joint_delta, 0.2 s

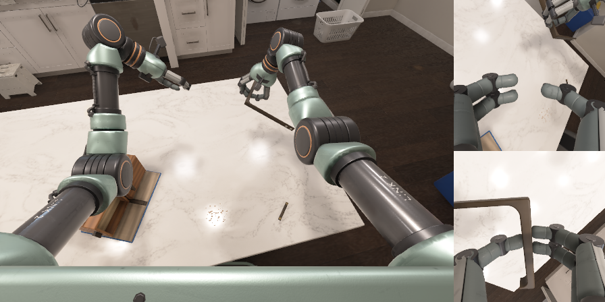R joints 62 -7 39 16 -89 -63, 722 -81 276, 16 36 -92, 31 87 39, 6, tips 0 -14 129, 12 9 130, -12 9 130. L joints 47 6 81 46 -108 71, 642 136 379, 20 -62 -76, -66 -66 36, 28, tips 0 23 130, 12 -22 131, -12 -22 131. Torso joints 796. Base. Head 0 56. Camera 127 1 785, 56 0 -83, 0 -100 0

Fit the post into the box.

R481497520546537597494t500507496i500494497m500494497 L524453467437522634501t500500500i500500500m500500500 B500500500 E500500
